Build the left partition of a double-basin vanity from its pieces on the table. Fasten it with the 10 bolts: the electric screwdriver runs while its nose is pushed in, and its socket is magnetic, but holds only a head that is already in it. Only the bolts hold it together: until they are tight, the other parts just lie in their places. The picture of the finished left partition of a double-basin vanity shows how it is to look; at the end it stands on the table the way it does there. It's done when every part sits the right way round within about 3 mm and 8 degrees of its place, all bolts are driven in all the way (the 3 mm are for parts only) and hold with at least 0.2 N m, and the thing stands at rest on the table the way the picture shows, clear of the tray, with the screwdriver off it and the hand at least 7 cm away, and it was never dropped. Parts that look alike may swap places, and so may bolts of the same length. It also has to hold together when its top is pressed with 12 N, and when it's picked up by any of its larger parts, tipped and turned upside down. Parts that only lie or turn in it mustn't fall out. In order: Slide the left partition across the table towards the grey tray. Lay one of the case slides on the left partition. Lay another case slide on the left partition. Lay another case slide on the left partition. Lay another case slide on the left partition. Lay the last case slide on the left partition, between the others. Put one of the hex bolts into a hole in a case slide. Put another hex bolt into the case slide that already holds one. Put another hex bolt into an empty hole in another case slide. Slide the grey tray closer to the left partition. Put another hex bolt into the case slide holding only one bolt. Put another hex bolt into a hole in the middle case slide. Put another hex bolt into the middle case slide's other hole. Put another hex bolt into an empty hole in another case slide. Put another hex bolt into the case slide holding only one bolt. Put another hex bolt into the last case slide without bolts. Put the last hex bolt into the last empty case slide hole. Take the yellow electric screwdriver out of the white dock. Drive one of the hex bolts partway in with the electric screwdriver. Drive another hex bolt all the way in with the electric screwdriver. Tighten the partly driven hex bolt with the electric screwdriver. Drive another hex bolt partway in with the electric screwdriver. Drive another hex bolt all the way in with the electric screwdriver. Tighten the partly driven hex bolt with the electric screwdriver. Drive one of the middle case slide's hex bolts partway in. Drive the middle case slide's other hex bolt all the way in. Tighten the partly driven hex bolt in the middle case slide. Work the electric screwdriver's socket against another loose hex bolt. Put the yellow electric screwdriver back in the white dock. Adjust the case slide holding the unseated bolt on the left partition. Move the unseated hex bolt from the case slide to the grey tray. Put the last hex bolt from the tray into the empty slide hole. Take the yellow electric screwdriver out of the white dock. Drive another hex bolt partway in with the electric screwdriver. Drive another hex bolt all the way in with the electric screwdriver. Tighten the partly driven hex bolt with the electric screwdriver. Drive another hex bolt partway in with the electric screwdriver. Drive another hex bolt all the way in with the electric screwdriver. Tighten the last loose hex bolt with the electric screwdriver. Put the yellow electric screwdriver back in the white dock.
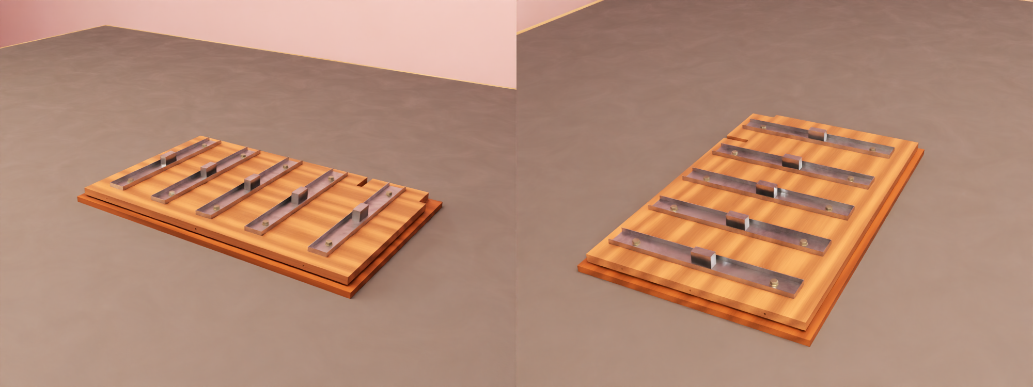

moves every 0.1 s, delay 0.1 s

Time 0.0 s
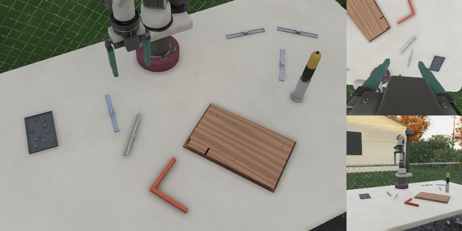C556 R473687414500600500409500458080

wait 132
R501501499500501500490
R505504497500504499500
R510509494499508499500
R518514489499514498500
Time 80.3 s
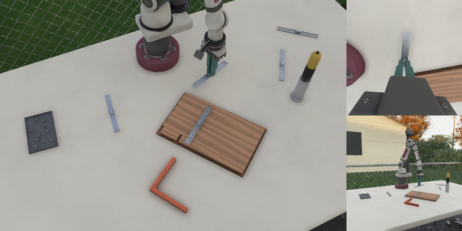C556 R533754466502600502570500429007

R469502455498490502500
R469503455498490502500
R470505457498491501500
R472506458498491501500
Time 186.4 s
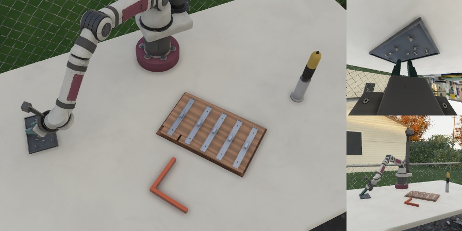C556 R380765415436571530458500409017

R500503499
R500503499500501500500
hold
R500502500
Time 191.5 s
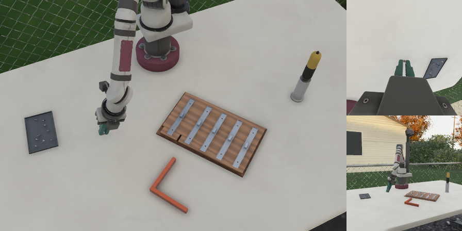C556 R447754405469595509409473469007

R554499504492522491500
R555500506493523490500
R554501507494524490500
R551503508494524490500
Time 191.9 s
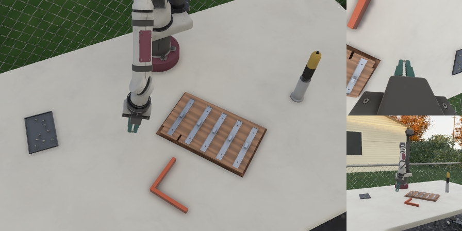C556 R471753406482598504402482504007

R549507510495524491500
R545511510497522492500
R536513508498518493500
R526513505498513494500
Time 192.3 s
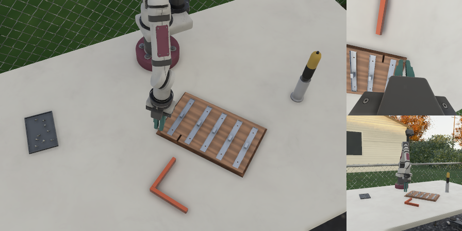C556 R491756411494600501408494538007

R515511503499507496500
R507508502500503498500
R502505501
R500503501
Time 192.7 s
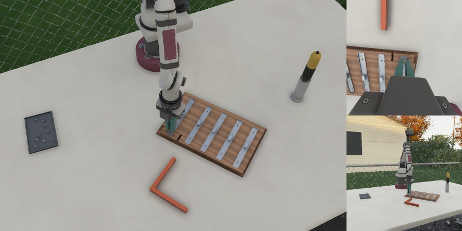C556 R499761412499600500413500549007

R500502500
hold
hold
hold
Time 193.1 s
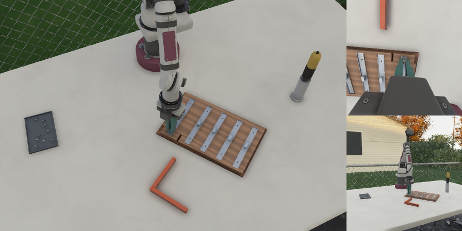C556 R499762412500600500413500549007

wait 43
R501500501
R503499503
R504500503
R503501503
R501502502
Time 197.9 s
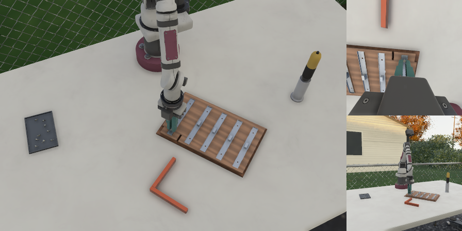C556 R500762413499600499413500549007

R500502501
R500502501
hold
hold
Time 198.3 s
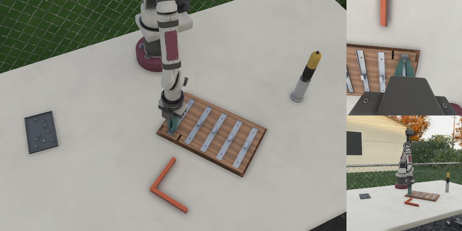C556 R500762414500600500413500550007

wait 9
R500501500
hold
R500501500
R500501500
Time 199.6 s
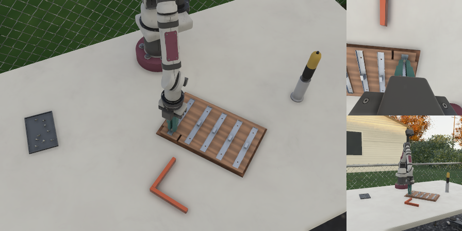C556 R500763414500600500413500549007

R500502500
hold
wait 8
R500500500500500500514
R500500500500500500504
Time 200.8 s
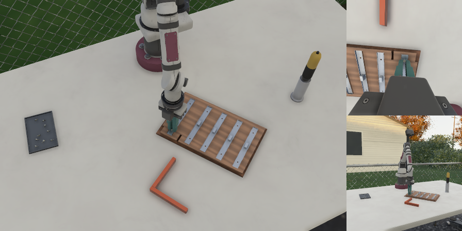C556 R500763414500600500413500549007

hold
hold
hold
hold
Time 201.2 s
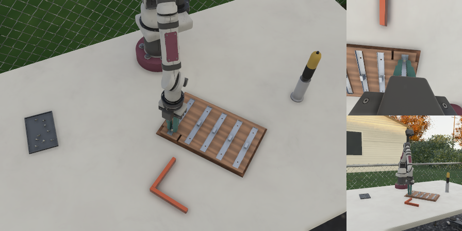C556 R500763414500600500413500549011

hold
hold
hold
hold
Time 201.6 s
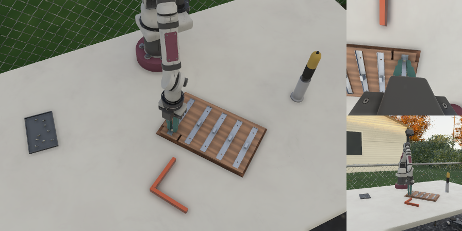C556 R500763414500600500413500549011

hold
hold
hold
hold
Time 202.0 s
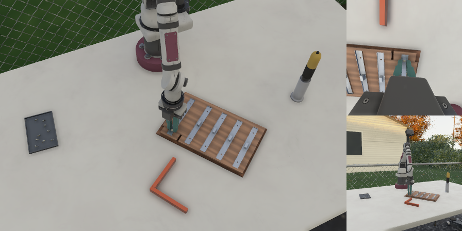C556 R500763414500600500413500549011

hold
hold
hold
hold
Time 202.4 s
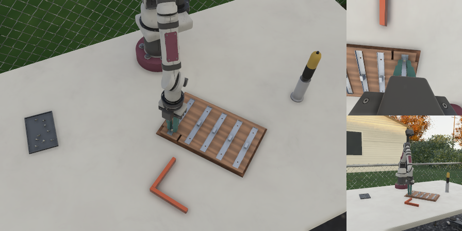C556 R500763414500600500413500549011

hold
hold
hold
hold
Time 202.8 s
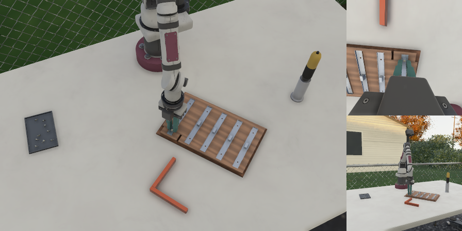C556 R500763414500600500413500549011

hold
hold
hold
hold
hold
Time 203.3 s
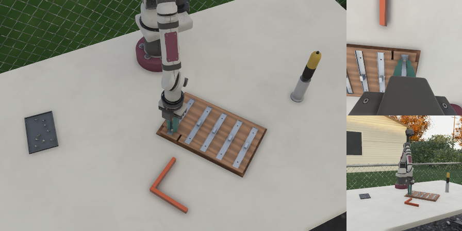C556 R500763414500600500413500549011

hold
hold
hold
hold
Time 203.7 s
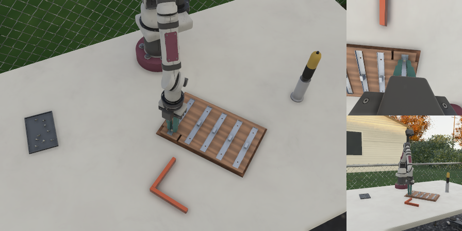C556 R500763414500600500413500549011

hold
hold
hold
hold
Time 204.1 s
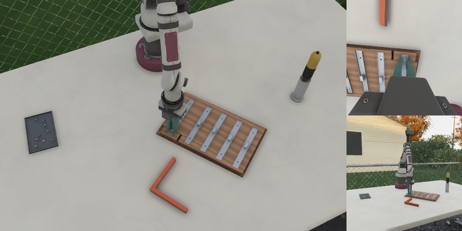C556 R500763414500600500413500549011

hold
hold
hold
hold
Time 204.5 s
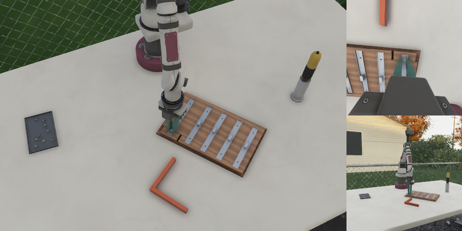C556 R500763414500600500413500549011

hold
hold
hold
hold
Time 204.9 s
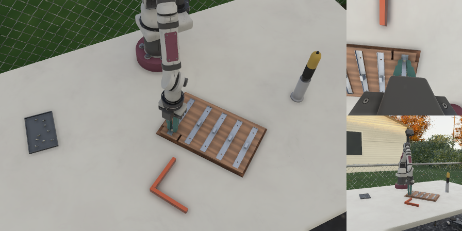C556 R500763414500600500413500549011

hold
hold
hold
hold
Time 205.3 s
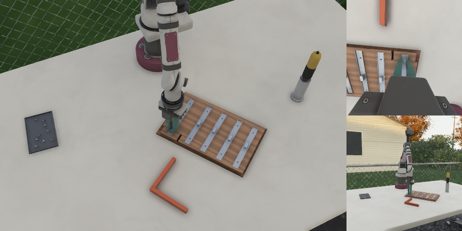C556 R500763414500600500413500549011

hold
hold
hold
hold
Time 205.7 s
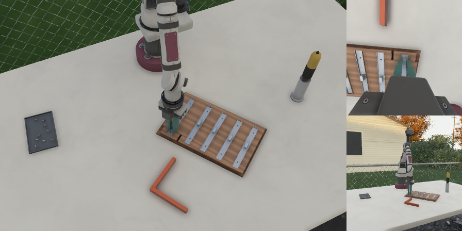C556 R500763414500600500413500549011

hold
hold
hold
hold
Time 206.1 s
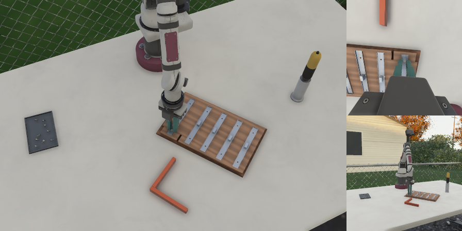C556 R500763414500600500413500549011

hold
R500499500
R500498500
R500495500
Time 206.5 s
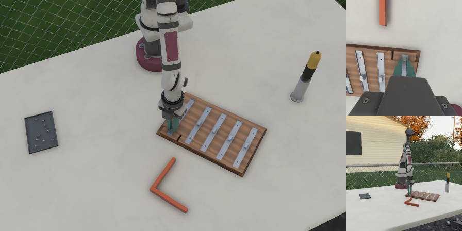C556 R500763414500600500413500549011

R500493500500500500506
R497491499500503499500
R492490498501507498500
R482491497502513495500
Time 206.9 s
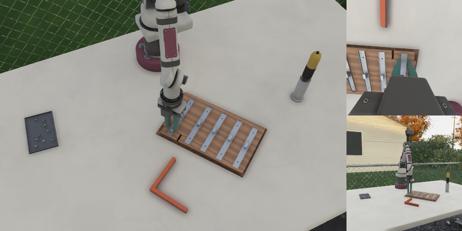C556 R499760414501600500415501552017

R474493496502520493500
R467497494503526491500
R462500492503530490500
R459500492502532490500
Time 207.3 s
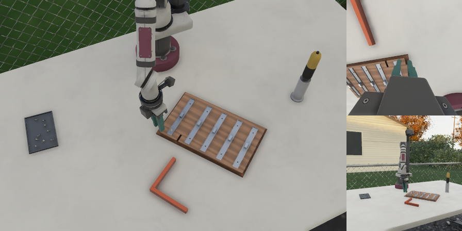C556 R487757412513599502436507577017

R457499495501533490500
R456499496501533490500
R455501496500532490500
R454501498499532490500
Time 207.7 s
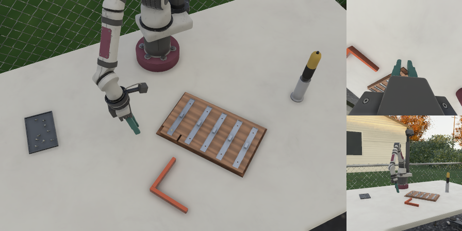C556 R466757409530595492487513598017

R453499499498533490500
R453500499498533491500
R455502499498533491500
R455504499497533492500
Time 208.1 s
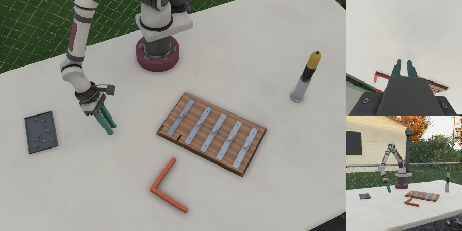C556 R448757409536590475531514594017

R454503500496533492500
R453504502495533493500
R452505505495533493500
R453505508495533493500
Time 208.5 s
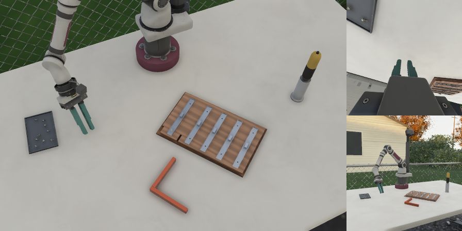C556 R426759410528582451577511562017

R454504509495534494500
R455505510495534495500
R456504511494534495500
R457504512494533496500
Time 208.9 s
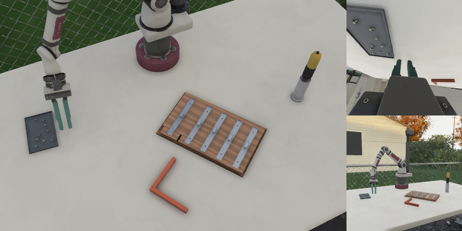C556 R409760413510577437597506523017

R460504512495531497500
R466504510496525498500
R475506508497519498500
R486507505498512499500
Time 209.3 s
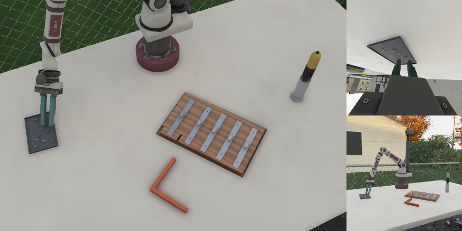C556 R393762418487571431598501482017

R495506502
R499505501
hold
R500501500500501500500
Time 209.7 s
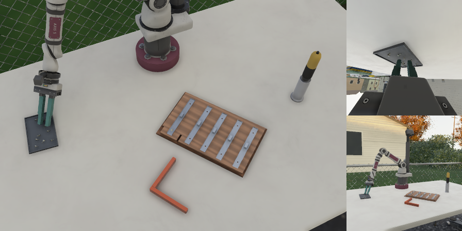C556 R391764419482571431597500475017

hold
hold
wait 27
R500501500500500500494
R500502500500502500500
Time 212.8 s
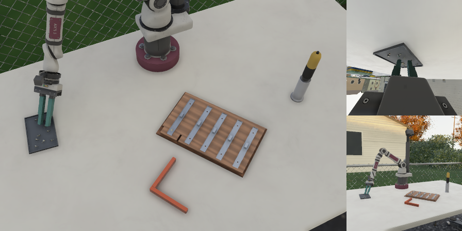C556 R391765419482571432597500475017

R500503501500504500500
R500503501500504500500
R499502501500504501500
R500502500501503501500
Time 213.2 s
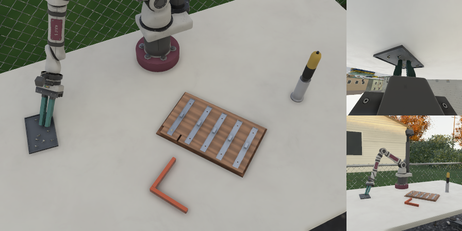C556 R391766419478571433595500469011

R500502500
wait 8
R500501500
R500502500
hold
R500502500500500500497
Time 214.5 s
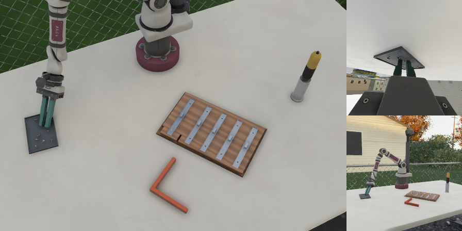C556 R390766419477571433595501468011

hold
hold
R500502500500500500497
hold
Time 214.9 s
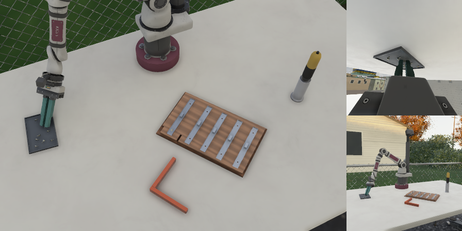C556 R391766419477571433595501468007

hold
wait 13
R499500500
R499499500
R499496500
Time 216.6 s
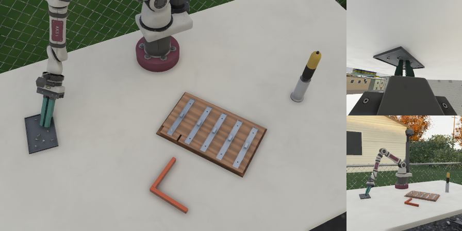C556 R390766419477570433595501468006

R502492500501499500500
R508490499502495500500
R516489496502490500500
R527489493504482500500
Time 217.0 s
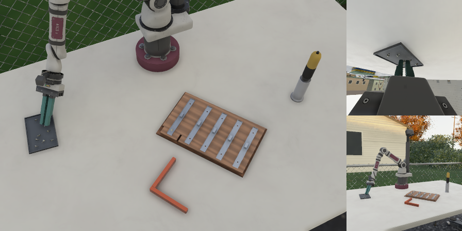C556 R393763419480572433596501473006

R539490491506475500500
R548490491507470500500
R553491493508467501500
R557493496508465502500
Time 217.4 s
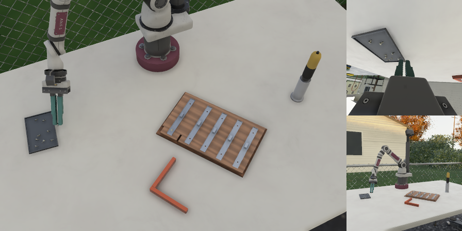C556 R410758415503578437599504510006

R558495499508465502500
R558496502508464503500
R558496504508464505500
R559497505507465506500
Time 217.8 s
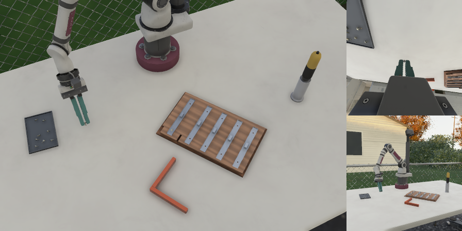C556 R431756415525584452585505552006

R558497506506465506500
R556496508506465506500
R554496509505465507500
R552497511504466508500
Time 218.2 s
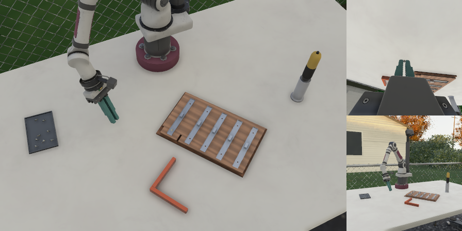C556 R455754418533591476548506588006

R550498512503466508500
R550500515502465508500
R551500517501465509500
R551498518500465509500
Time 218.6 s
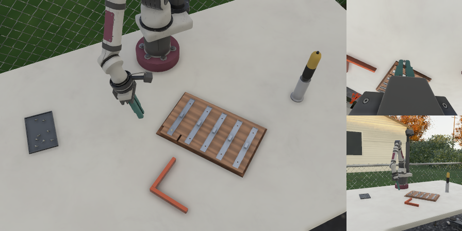C556 R479754424525597498492504600006

R549498518499466508500
R546499520498466507500
R543502522497466507500
R540506523496467507500
